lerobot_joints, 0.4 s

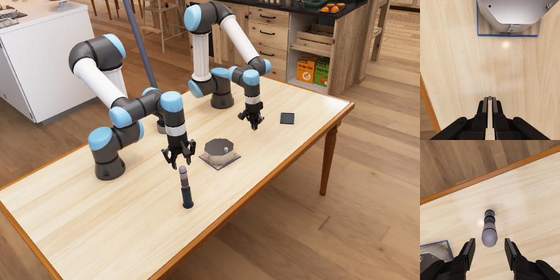R joints -6 -2 108 106 90 14, 534 -332 238, 0 0 -100, -34 -94 0, 50. L joints 14 7 119 124 94 -83, 486 198 117, 1 7 -100, -99 11 0, 6. Camera 1403 -985 1093, -59 56 -58, 72 69 -8
{"right_j1.pos": -5.6, "right_j2.pos": -1.6, "right_j3.pos": 107.7, "right_j4.pos": 105.8, "right_j5.pos": 90.1, "right_j6.pos": 14.5, "right_grip.pos": 58, "left_j1.pos": 13.6, "left_j2.pos": 6.8, "left_j3.pos": 118.6, "left_j4.pos": 124.4, "left_j5.pos": 94.1, "left_j6.pos": -82.9, "left_grip.pos": 7}

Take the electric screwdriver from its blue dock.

{"right_j1.pos": -5.6, "right_j2.pos": -1.6, "right_j3.pos": 107.7, "right_j4.pos": 105.8, "right_j5.pos": 90.1, "right_j6.pos": 14.5, "right_grip.pos": 58, "left_j1.pos": 15.5, "left_j2.pos": 8.9, "left_j3.pos": 116.5, "left_j4.pos": 124.4, "left_j5.pos": 84.4, "left_j6.pos": -94.4, "left_grip.pos": 6}
